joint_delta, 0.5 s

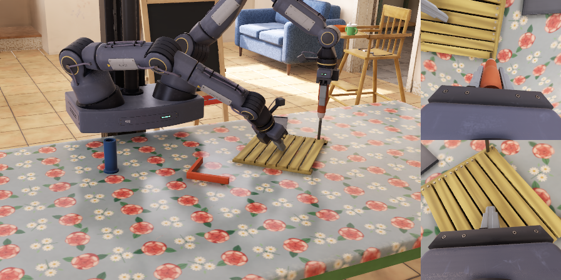R joints -37 94 13 40 12 41 105, 444 376 791, -15 63 -76, 97 23 0, 0. L joints 27 30 -23 78 -3 59 2, 404 561 922, 0 0 -100, -73 69 0, 34. Torso joints 507. Base. Camera 1851 -559 1446, -84 40 -36, 42 91 2

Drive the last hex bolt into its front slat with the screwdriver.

R500500498504499499500500 L497503499460499539504466 B500500500
